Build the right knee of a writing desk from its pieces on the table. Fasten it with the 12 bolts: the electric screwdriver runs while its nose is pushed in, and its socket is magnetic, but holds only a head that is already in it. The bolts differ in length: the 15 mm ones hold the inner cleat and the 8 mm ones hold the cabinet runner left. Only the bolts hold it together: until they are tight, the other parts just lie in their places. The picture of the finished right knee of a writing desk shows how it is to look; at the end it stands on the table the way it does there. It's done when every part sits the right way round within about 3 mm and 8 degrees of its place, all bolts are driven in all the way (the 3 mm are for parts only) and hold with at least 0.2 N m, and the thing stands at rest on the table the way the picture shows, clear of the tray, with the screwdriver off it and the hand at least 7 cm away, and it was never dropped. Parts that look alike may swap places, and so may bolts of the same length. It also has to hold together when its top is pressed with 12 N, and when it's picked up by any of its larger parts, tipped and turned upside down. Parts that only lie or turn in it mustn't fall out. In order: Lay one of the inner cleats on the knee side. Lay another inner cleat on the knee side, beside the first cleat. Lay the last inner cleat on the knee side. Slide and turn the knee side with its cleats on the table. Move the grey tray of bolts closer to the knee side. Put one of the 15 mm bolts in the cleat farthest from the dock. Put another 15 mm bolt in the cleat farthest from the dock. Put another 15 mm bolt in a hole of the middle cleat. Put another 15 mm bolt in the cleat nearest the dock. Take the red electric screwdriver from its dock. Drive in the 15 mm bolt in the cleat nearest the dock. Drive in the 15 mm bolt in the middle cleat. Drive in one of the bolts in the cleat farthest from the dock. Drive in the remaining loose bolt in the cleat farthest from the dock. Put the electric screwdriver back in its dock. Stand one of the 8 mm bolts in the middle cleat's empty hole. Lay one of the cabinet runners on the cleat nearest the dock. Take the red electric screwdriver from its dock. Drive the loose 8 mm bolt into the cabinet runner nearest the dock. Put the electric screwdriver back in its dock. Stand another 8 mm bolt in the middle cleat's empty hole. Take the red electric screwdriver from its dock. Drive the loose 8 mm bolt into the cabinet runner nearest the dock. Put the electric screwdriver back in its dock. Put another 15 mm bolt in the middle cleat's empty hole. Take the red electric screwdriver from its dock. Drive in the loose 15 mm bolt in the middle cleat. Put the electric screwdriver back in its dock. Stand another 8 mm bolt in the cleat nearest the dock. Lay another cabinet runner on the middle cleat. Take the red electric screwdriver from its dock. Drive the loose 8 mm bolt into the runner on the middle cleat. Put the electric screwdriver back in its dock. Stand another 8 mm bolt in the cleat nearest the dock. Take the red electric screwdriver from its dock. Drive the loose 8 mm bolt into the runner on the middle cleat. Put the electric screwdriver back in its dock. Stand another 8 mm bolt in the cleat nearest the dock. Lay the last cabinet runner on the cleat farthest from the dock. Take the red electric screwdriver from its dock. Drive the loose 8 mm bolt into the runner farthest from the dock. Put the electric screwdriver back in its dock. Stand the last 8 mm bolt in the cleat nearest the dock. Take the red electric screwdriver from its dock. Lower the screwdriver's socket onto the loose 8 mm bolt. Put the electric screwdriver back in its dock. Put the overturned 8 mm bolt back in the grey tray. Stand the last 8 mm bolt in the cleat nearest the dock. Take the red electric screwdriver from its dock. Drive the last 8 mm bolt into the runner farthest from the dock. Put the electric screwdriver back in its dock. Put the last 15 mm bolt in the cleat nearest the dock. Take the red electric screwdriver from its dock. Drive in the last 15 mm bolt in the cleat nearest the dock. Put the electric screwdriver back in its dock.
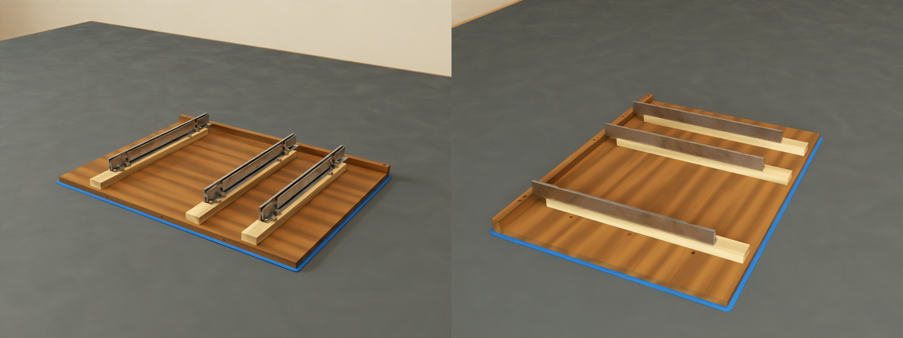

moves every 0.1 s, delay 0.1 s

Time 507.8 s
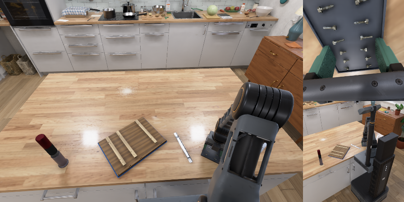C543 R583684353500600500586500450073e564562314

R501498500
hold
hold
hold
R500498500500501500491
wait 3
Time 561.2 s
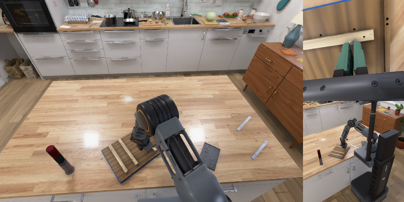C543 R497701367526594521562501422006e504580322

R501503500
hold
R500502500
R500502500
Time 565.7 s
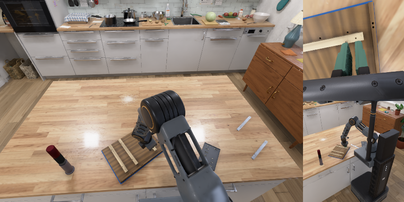C543 R502694365528595515557496418010e507574320

R547504492485518502500
R547504492485519505500
R547503491484520509500
R547503491485522514500
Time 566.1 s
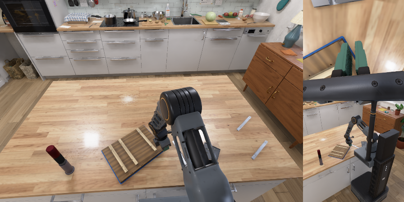C543 R523696361523596486534479409010e520574326

R544502492487523517500
R541501493489522520500
R539501496493522522500
R537501497497522523500
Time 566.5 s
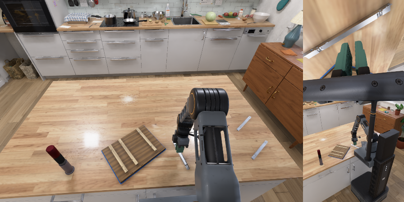C543 R542697358488593466510467406010e542577331

R536500498501522524500
R535499500505522524500
R535499503508522523500
R536500503510522521500
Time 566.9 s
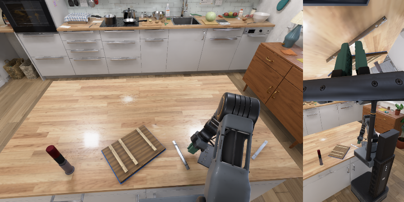C543 R557696358446582481489471405010e565582329

R537499501513522519500
R540499500516523516500
R544499501518523513500
R546500502518522510500
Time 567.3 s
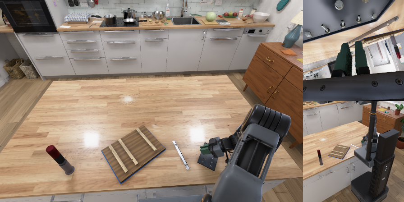C543 R574696358426564519464484408010e584588321

R544501502517520507500
R534502501512514503500
R524502499506508501500
R513501499503503500500
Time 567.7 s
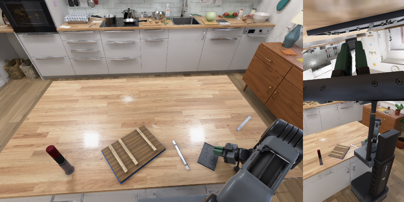C543 R591696359429550550442499418010e597595311

R505501500
hold
hold
hold
R500499500
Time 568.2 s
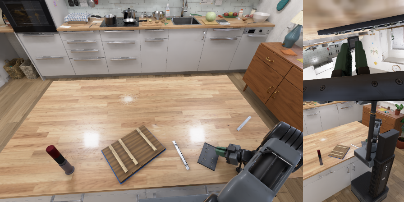C543 R594697359430549551441501419010e599596310

hold
hold
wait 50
R496501503
R489502508500501500500
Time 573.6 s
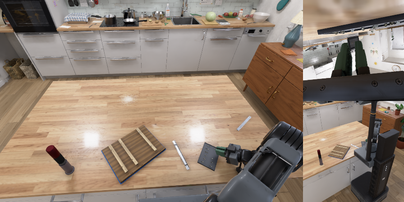C543 R594697359430549551441501419010e599596310

R483504513
R481505516
R482507514
R487507510
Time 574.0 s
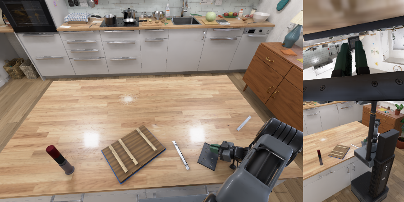C543 R586698365430549552441500420010e596597314

R493507505
R497507502
hold
R500501500
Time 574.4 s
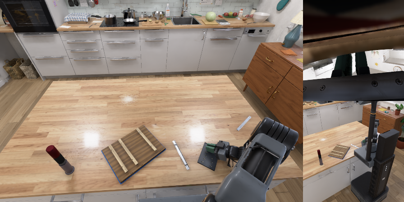C543 R584701367430549552441500420010e594599317

hold
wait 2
R500500500499500500490
hold
hold
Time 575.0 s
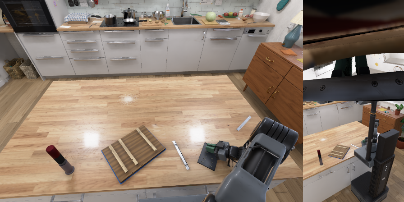C543 R584702367430550552440500420010e594599317

hold
hold
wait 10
R500499500
R500491499
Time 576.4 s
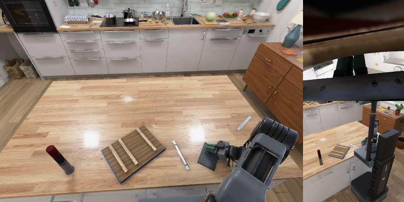C543 R584702367430550552440500420006e594599317

R498482499
R491478500500498500500
R481478501498496500500
R468485500494491500500
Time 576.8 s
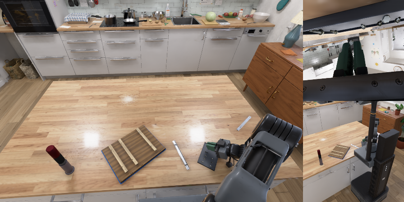C543 R583696366430550551440500420006e592593316

R458493498491485500500
R452499498489481499500
R448502499488479497500
R448502498488478494500
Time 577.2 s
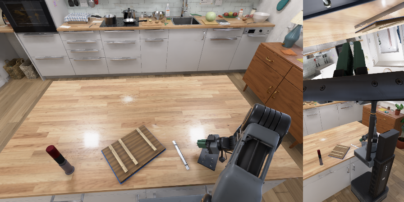C543 R565691366422556529458490410006e582587322

R449501496487477491500
R450500496488477488500
R451499496490476486500
R453500498492476483500
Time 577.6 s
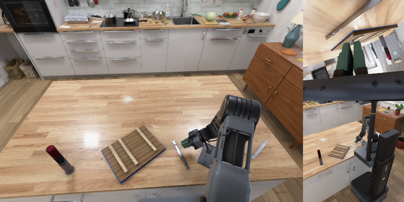C543 R542692365427568492488475404006e564584330

R455502500494476481500
R456501501497477480500
R456500500500478480500
R455500501503479479500
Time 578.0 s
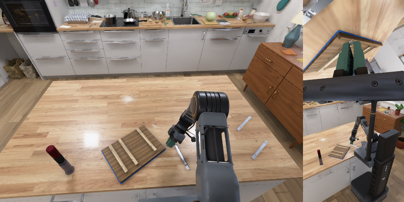C543 R523692364457582463514466407006e542582333

R454500503506480480500
R454500503509481481500
R453500503511483482500
R452500504513484485500
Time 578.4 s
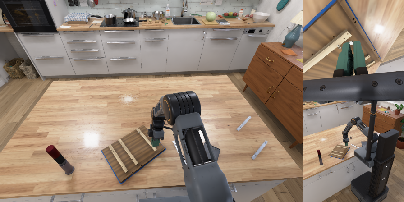C543 R503692365496593463532466412006e520582330

R451499505515485487500
R452500505515487490500
R451501504516488492500
R451501504516489494500
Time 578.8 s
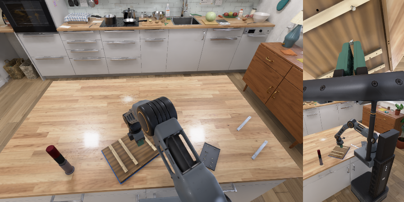C543 R481692367522596485546476414006e502584324

R451500504516489497500
R452500504514490499500
R455499503512492501500
R467499502509495501500
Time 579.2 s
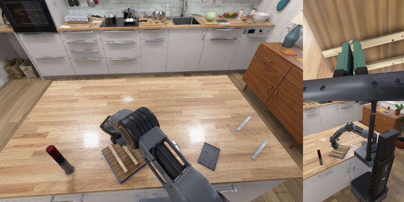C543 R460693368528595512558493419006e489589317

R479499501505498501500
R490500501
R497500500500499501500
hold
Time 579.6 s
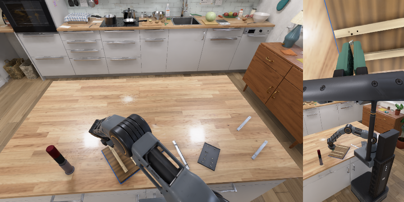C543 R449692369526594521562500422006e485592314

hold
hold
hold
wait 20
R500504501
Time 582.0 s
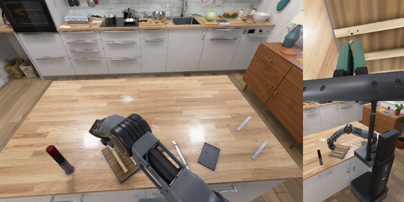C543 R449692369526594521563500422006e485592314

R501510501
R502515502
R502516503
R501512503
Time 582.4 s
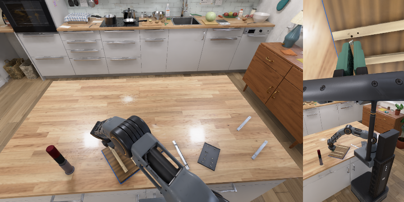C543 R450697369526594521563500422006e484595314

R502508502
R501504501
hold
R500500500
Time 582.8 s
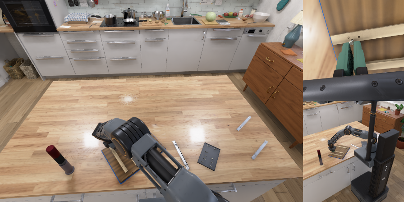C543 R450700370526594521563500422006e484598315

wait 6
R501501501
hold
R500502500
R499502500
